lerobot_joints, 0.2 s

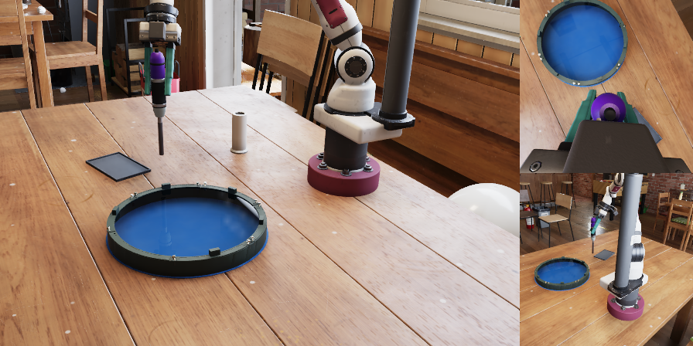R joints 32 25 91 4 80 -125, 406 -132 237, 21 36 -91, 86 -51 0, 30. Camera 787 1018 585, -44 -80 -41, -88 47 3
{"j1.pos": 31.9, "j2.pos": 24.6, "j3.pos": 90.7, "j4.pos": 4.4, "j5.pos": 80.2, "j6.pos": -124.9, "grip.pos": 38}

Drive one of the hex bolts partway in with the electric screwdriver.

{"j1.pos": 25.5, "j2.pos": 29.9, "j3.pos": 83.8, "j4.pos": 4.1, "j5.pos": 81.4, "j6.pos": -124.5, "grip.pos": 0}
